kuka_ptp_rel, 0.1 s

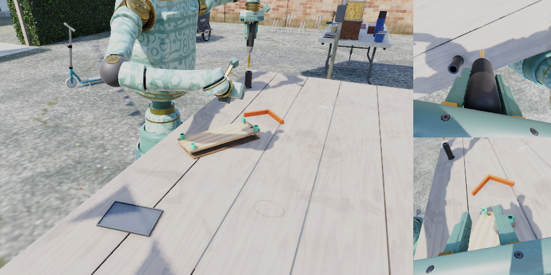R joints 48 60 -50 96 147 -73 122, 466 -206 201, 3 88 -47, 100 -4 1, 34. L joints 125 77 -105 134 141 -116 60, 340 314 307, 0 0 -100, -58 -81 0, 36. Torso joints 328. Base. Camera 808 -1164 577, -38 79 -48, 90 43 0

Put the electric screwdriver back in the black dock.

R: PTP_REL {A1 -0.10, A2 0.12, A3 0.08, A4 -0.25, A5 0.29, A6 -0.27, A7 -0.26}
L: PTP_REL {A1 0.71, A2 3.85, A3 0.53, A4 -0.54, A5 1.83, A6 -3.80, A7 -1.64}
L: GRIP(25.2)
